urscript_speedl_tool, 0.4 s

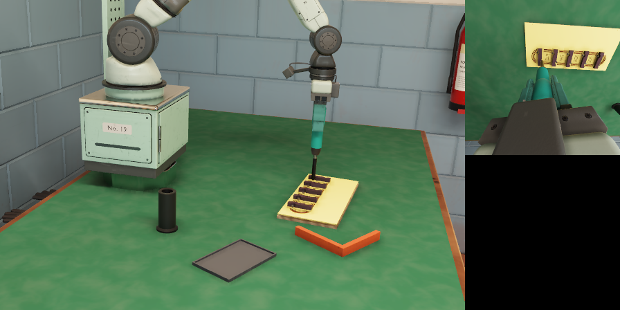R 240 379 1471, 0 100 1, -12 1 -99, 34. Camera 552, 1 31 95, 100 -4 0

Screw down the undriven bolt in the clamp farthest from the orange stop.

speedl(in_tool([0.000, 0.000, 0.003, 0.00, 0.00, 0.00]), a=5)
rq_move(254)
